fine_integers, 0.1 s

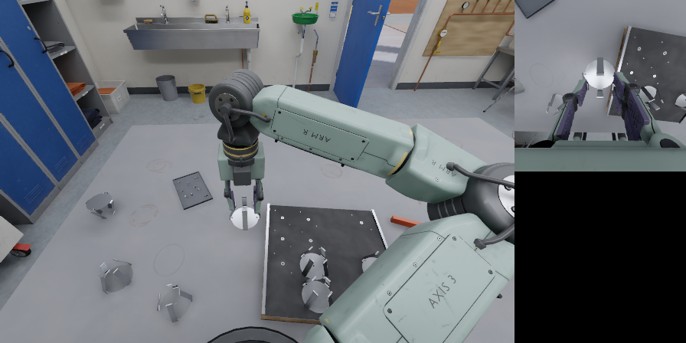R 573 11 165, 0 0 -100, 2 -100 0, 43. Base. Camera 240 -4 558, 74 -3 -67, -4 -100 0
57321,1086,16477,31402,359,49,4303,0,0,0

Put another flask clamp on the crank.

56894,-1699,16477,31331,-2105,47,3730,-6,-7,0
